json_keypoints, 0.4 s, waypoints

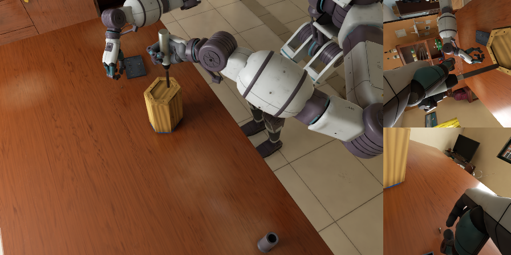R 826 -261 52, -4 18 -98, 75 66 9, 0, tips 24 44 133, 27 73 135, 9 54 93. L 791 78 399, 89 -23 -39, 27 96 3, 0, tips 83 -118 97, 31 -51 97, 8 -43 81. Base. Camera 962 710 1008, -26 -49 -83, -89 46 1
{"right": {"points": [830.8, -282.9, 169.8, 818.8, -267.9, 50.9, 833.7, -254.8, 52.7], "thumb": [23.9, 44.0, 132.8], "index": [26.8, 72.6, 135.4], "middle": [8.7, 53.9, 93.1]}, "left": {"points": [683.8, 106.6, 446.5, 793.2, 88.1, 399.7, 787.9, 68.8, 399.1], "thumb": [83.1, -118.3, 97.4], "index": [30.9, -50.6, 97.3], "middle": [7.7, -43.3, 81.4]}, "base": [0.0, 0.0, 0.000]}

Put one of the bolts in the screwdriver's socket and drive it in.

{"right": {"points": [828.6, -263.4, 173.8, 820.7, -262.4, 53.6, 828.6, -244.1, 54.9], "thumb": [23.8, 43.9, 132.9], "index": [26.6, 72.9, 135.1], "middle": [8.7, 53.9, 93.2]}, "left": {"points": [683.7, 106.6, 447.7, 792.8, 88.0, 400.2, 787.5, 68.8, 399.6], "thumb": [82.7, -118.0, 98.3], "index": [31.1, -50.5, 91.1], "middle": [7.7, -47.2, 74.5]}, "base": [-0.1, 0.1, 0.000]}
